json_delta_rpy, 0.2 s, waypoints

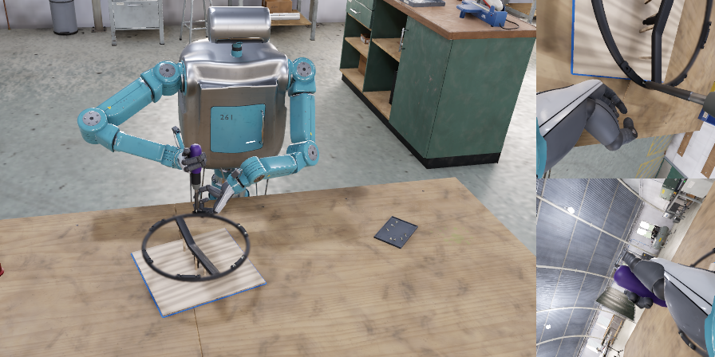R 536 -154 309, 45 80 40, 87 -49 0, 0, tips 65 96 78, 21 30 77, 5 27 64. L 441 -204 95, -28 -96 -4, -36 7 93, 4, tips 18 -33 106, 18 -61 108, 6 -43 74. Base. Camera 1921 -369 1093, -82 23 -52, 24 97 5

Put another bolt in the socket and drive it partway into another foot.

{"right": {"position": {"x": 0.0, "y": -0.1, "z": -2.6}, "rotation": {"roll": -0.1, "pitch": 0.3, "yaw": 0.0}, "thumb": {"thumb_x": -1.2, "thumb_y": -0.6, "thumb_z": 2.0}, "index": {"index_x": 1.0, "index_y": 1.0, "index_z": -11.6}, "middle": {"middle_x": 0.7, "middle_y": 5.4, "middle_z": -6.7}}, "left": {"position": {"x": -0.2, "y": 0.1, "z": 0.2}, "grip": 0.05, "thumb": {"thumb_x": 0.0, "thumb_y": -0.1, "thumb_z": 0.0}, "index": {"index_x": 0.6, "index_y": 0.3, "index_z": 0.0}, "middle": {"middle_x": 0.0, "middle_y": 0.1, "middle_z": 0.0}}, "base": {"forward": -0.2, "left": 0.3, "turn_left": 0.0}}
